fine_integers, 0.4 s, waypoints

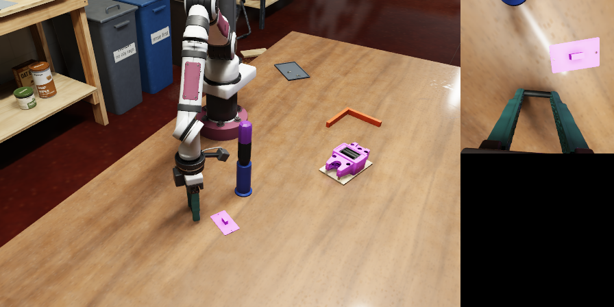R 159 -380 779, 0 0 -100, 76 -66 -1, 42. Camera 630 -968 1528, -42 68 -61, 85 53 0
15865,-38040,77926,-28541,-13018,35,4186

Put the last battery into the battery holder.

16196,-37902,79230,-28548,-13017,41,3160
